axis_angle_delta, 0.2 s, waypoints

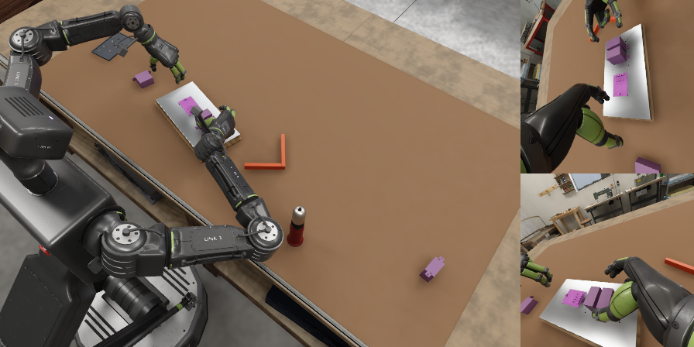R 527 4 871, 20 80 -57, 97 -24 0, 75, tips 16 2 124, 24 91 125, 7 92 125, -10 41 66, -21 39 59. L 565 248 882, 7 23 -97, -31 93 19, 79, tips 15 0 125, 24 -93 125, 7 -94 125, -10 -40 66, -21 -39 60. Base. Camera -32 -666 1863, 42 35 -84, 64 -77 0

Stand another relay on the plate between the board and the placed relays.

right position: 0.0 0.0 0.0; thumb: 0.0 0.0 0.0; index: 0.0 0.0 0.0; middle: 0.0 0.0 0.0; ring: 0.0 0.0 0.0; little: 0.0 0.0 0.0
left position: -0.2 1.6 0.0; rotation: 0.41 -0.36 0.84 9.6; gripper: 4.8; thumb: 0.1 -2.2 0.1; index: -0.1 1.3 0.0; middle: 0.0 1.5 -0.1; ring: 0.0 0.0 -0.2; little: 0.1 0.0 -0.3
base: 0.0 0.0 0.0
